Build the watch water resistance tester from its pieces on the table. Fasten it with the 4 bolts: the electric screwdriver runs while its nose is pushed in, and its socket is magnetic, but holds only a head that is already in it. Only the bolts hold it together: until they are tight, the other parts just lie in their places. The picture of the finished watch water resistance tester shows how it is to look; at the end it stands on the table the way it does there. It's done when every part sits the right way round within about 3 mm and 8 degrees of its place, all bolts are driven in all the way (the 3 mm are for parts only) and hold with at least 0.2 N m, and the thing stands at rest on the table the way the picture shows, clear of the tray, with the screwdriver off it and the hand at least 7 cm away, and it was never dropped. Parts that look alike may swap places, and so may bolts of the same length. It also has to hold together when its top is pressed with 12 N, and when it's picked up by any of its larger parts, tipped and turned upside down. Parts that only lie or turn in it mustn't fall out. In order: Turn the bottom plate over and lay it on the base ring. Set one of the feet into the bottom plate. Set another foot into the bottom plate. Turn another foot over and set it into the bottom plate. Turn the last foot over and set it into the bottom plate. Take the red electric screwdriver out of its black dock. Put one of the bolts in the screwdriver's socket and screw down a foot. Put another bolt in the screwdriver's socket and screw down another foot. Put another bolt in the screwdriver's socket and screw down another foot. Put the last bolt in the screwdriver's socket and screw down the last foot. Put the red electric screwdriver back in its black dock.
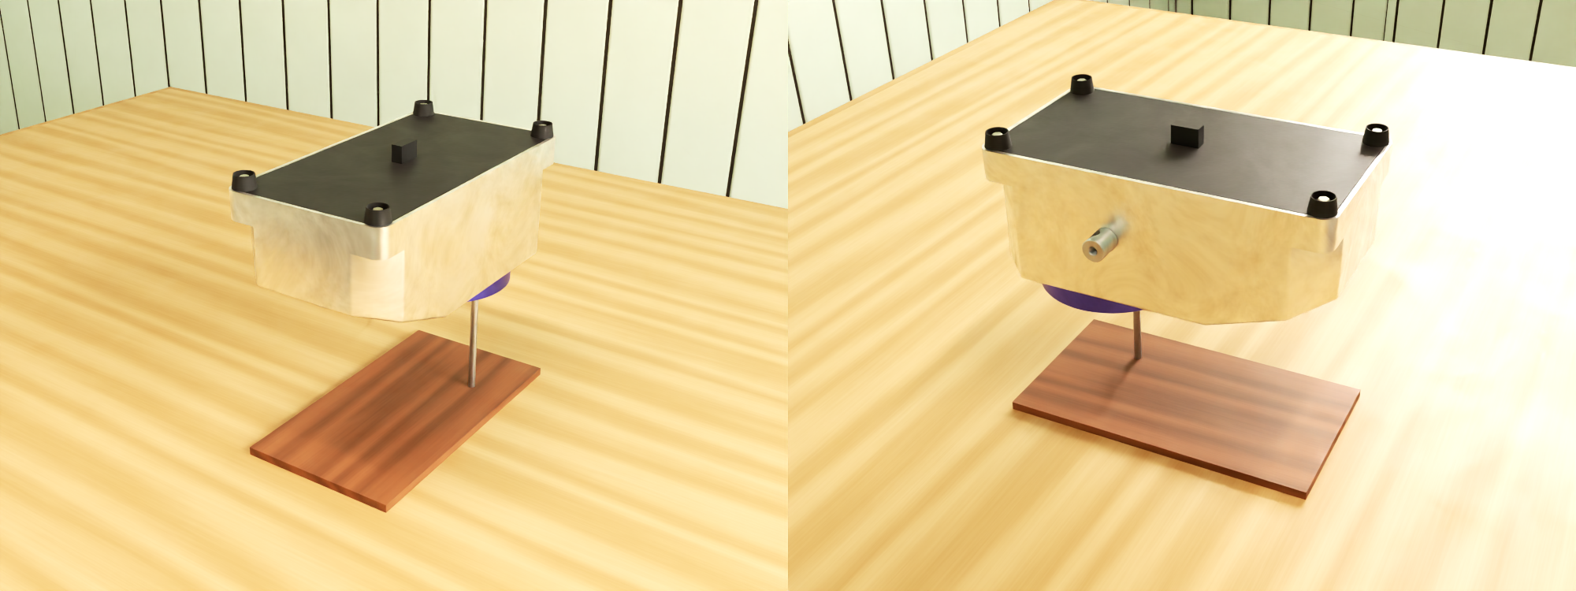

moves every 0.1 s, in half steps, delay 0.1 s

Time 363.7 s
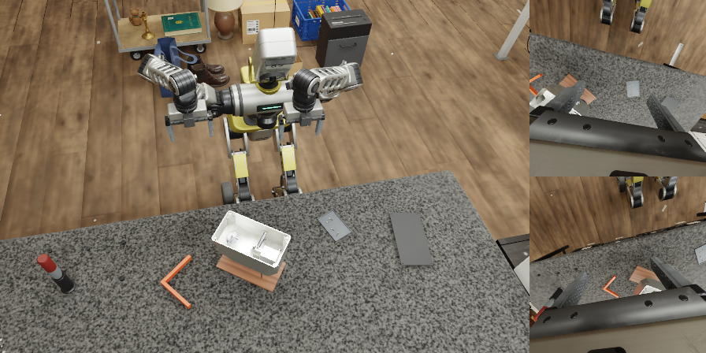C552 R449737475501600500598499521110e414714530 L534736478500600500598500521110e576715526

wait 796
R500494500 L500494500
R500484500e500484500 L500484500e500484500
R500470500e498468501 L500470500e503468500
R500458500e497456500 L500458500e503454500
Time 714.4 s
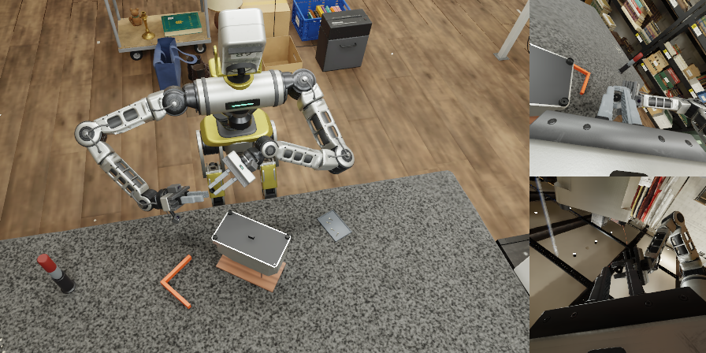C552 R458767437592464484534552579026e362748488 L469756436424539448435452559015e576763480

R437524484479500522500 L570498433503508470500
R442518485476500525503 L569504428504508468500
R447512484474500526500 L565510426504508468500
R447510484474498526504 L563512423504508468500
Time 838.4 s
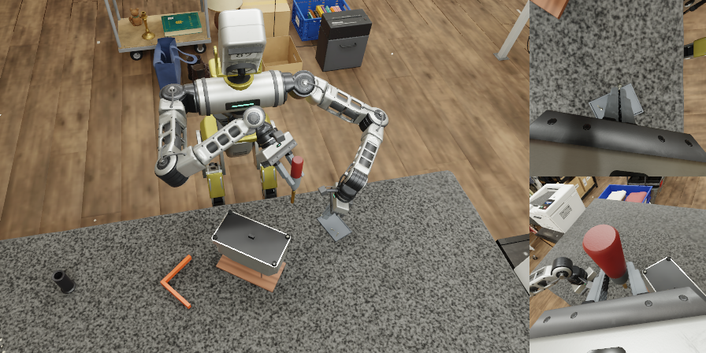C552 R531734434560561449435500424032e439736440 L561808448461592493505510599002e607759520

R503540518 L463472490497488534500
R501528504500498500500 L463470490497486534500
R498514501 L464470491496486535500
R498502501 L461470491494488533500
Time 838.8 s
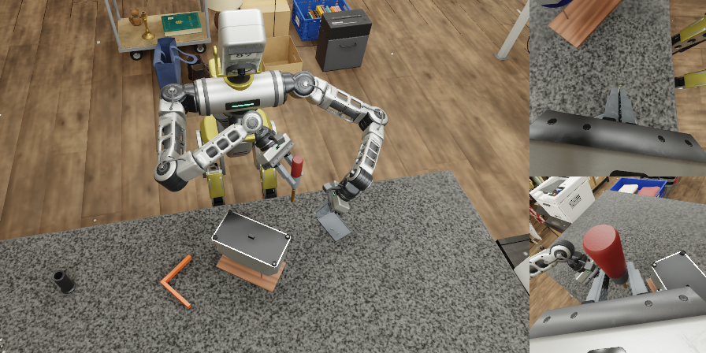C552 R532741437563562452440500420032e437740440 L553802446440579486492512599002e607761523

L461472491496488532500
L463472490497486534500
L465470488496486535500
L466468490496488535500
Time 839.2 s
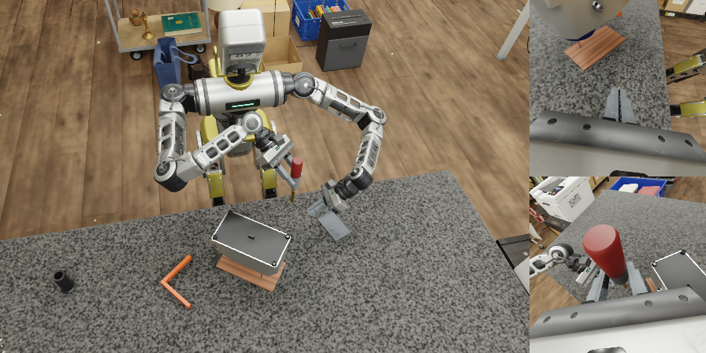C552 R532742438563562452440500420032e437740440 L545796444424561477480511597002e606763526

L466468490496488535500
L467468489497486534500
L467468489497486534500
L467466489496488532500
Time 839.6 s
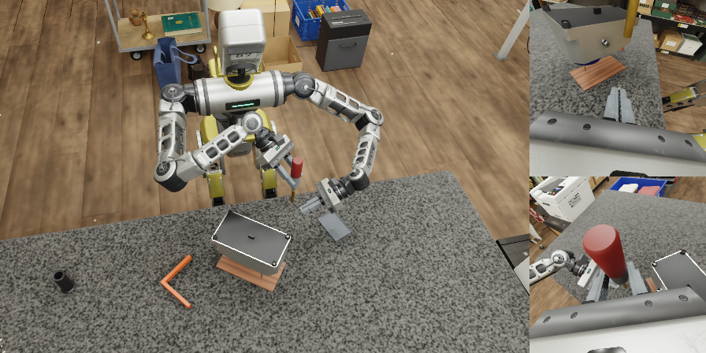C552 R532742438563562452440500420032e437740440 L538789441414540468468507594002e605768529

L470466489496488532500
L473468490497488530500e490518507
L474470491498492521500
L479476495498496511500
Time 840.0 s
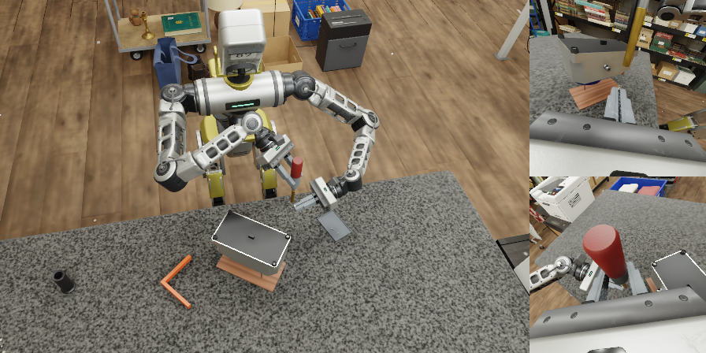C552 R532742438563562452440500420032e437740440 L532782439411519459459501591002e603772530

hold
L497496500
hold
L500500500
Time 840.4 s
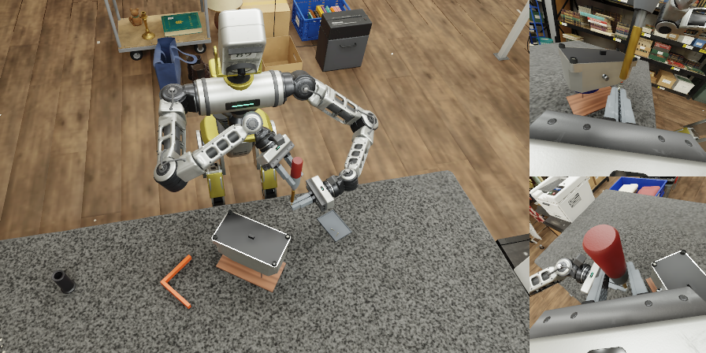C552 R532742438563562452440500420032e437740440 L530779438410516458458500591002e602772529

hold
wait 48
R500502500
R499510498
R499516498
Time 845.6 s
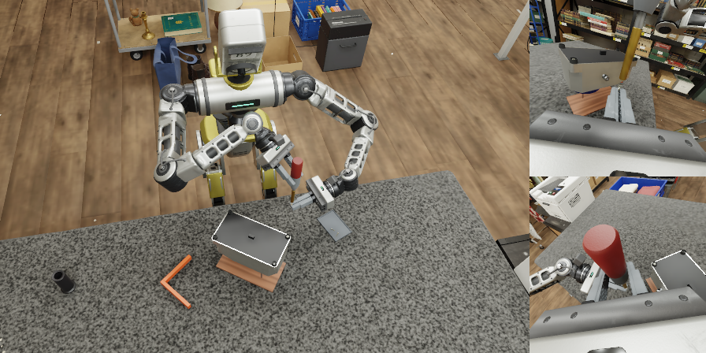C552 R532743437563562452440500420032e437741440 L530779438410516459458500591002e602772529

R499514498
R500508500
R498506501
R500504503500494500500 L500498500500506500500
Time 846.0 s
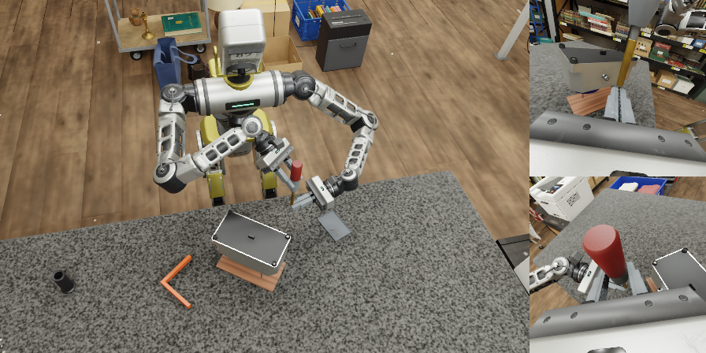C552 R531745437563561452440500420032e436742440 L530779438410516459458500591002e602772529

R501504502500478500500 L500498500500520500500
R501502502501466502500 L499496498498532501500
R500502500503462500500 L499496498500538503500
R500502503500460500500 L500496500501540502500
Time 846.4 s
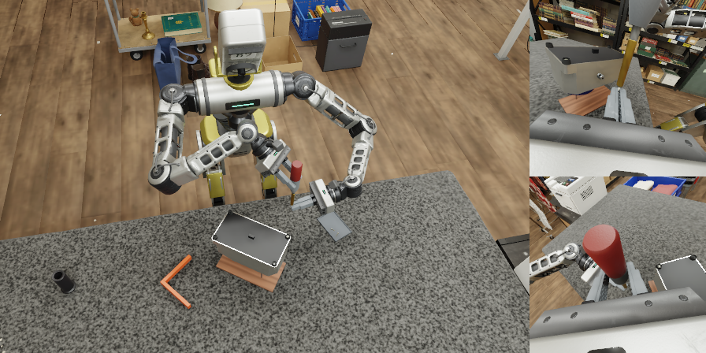C552 R532745438572561467458500409032e431745440 L530779438404516478478500597001e599774521

R500502503500460500500 L500498500500540500500
R500500503501462502500 L498498501498538501500
R501500502501462502500 L498498501498538501500
R501500502500470500500 L500498500500530500500
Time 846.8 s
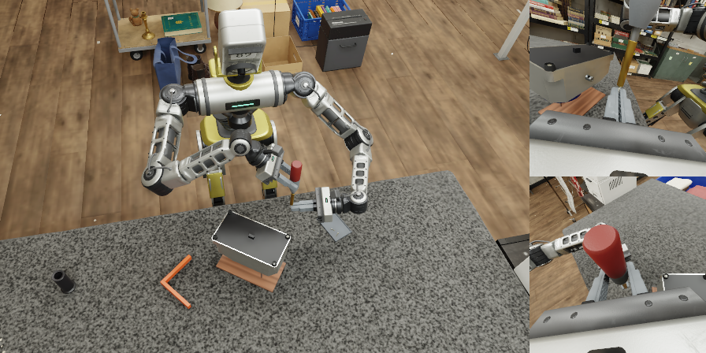C552 R532745438578562488485500401032e426747441 L530779438402516506507500600002e593774506

R500500500502492499500 L500498500500506500500
R498502501502510499500 L501498502501490502500
L501498502501490502500
R500500500
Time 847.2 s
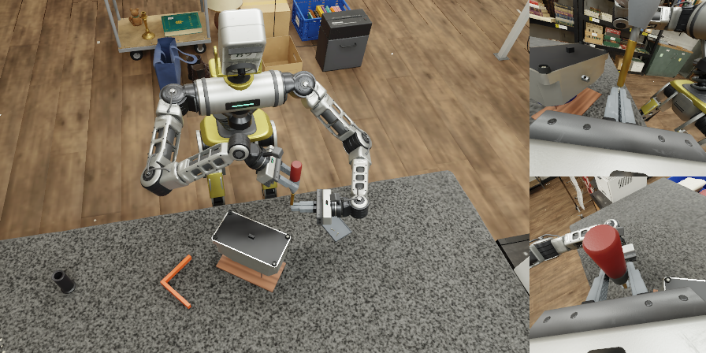C552 R532745438578561489486500401032e426747441 L530779439402516507507500600002e593774506

R500500500500500500500 L499498498
R501500502
hold
Le488514501
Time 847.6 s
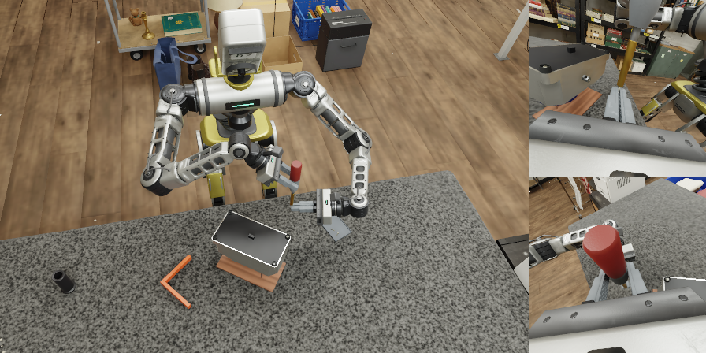C552 R532745438578561489486500401032e426747441 L530779439402516507507500600002e593774506

hold
hold
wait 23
R500498500
R500490500
